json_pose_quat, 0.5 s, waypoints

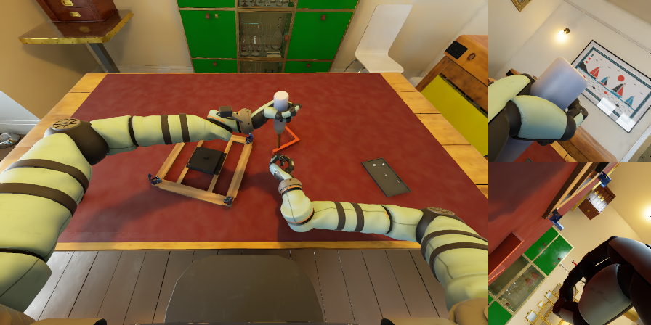R 489 -141 93, 87 -48 -6, 48 88 -4, 0, tips 15 34 90, 16 44 91, 5 38 53. L 457 -128 284, -60 -79 12, -80 57 -21, 0, tips 30 -54 86, 16 -28 62, 4 -27 61. Base. Head 0 46. Camera 170 -1 540, 55 0 -84, 0 -100 0
{"right": {"position": [0.489, -0.141, 0.093], "rotation": [0.660, 0.169, 0.709, -0.183], "gripper": 0.000, "thumb": [0.015, 0.034, 0.090], "index": [0.016, 0.044, 0.091], "middle": [0.005, 0.038, 0.053]}, "left": {"position": [0.457, -0.128, 0.284], "rotation": [0.630, 0.232, -0.623, 0.402], "gripper": 0.000, "thumb": [0.030, -0.054, 0.086], "index": [0.016, -0.028, 0.062], "middle": [0.004, -0.027, 0.061]}, "base": [0.000, 0.000, 0.000], "head": [-0.002, 0.802]}

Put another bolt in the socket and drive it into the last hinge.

{"right": {"position": [0.489, -0.132, 0.103], "rotation": [0.669, 0.146, 0.706, -0.183], "thumb": [0.016, 0.038, 0.088], "index": [0.017, 0.039, 0.088], "middle": [0.005, 0.037, 0.053]}, "left": {"position": [0.456, -0.128, 0.284], "rotation": [0.628, 0.233, -0.625, 0.401], "thumb": [0.028, -0.064, 0.079], "index": [0.018, -0.036, 0.041], "middle": [0.004, -0.037, 0.048]}, "head": [-0.004, 0.802]}
